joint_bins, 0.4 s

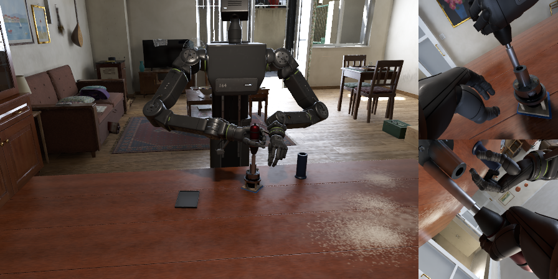R joints 41 34 -66 100 -77 7 35, 547 33 196, 90 43 -6, -44 90 -8, 0, tips 13 35 101, 18 40 104, 4 34 101, -11 38 102, -24 43 92. L joints 12 37 -49 122 -9 -59 72, 463 89 88, 31 -27 -91, -95 -4 -31, 20, tips 13 -23 104, 20 -56 106, 5 -55 105, -8 -34 55, -18 -33 50. Torso joints 745. Base. Camera 1563 -216 582, -94 6 -33, 6 100 -1

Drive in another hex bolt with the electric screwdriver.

127 128 129 128 128 128 127 0 128 128 128 128 128 128 128 128 128 128 128 128 128 128 128 128 128 128 128 128 128 128 65 128 128 128 128 128 128 128 128 128 128 128 128 128 128 128 128 128 128 128
